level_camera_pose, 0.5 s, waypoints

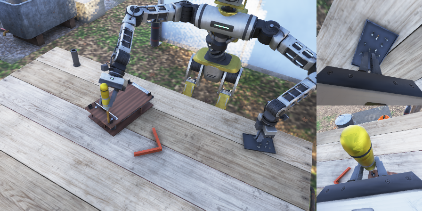R -186 711 730, -28 63 -72, -93 0 36, 33. L 544 887 707, 1 100 0, 2 0 -100, 8. Base. Camera 921, 4 70 71, 100 -6 0
R453678433472563428407500536033 L636722427501600500502500400008 B500500500

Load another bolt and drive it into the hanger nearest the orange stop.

R453679433472564428407500536024 L636724426500600500506500400009
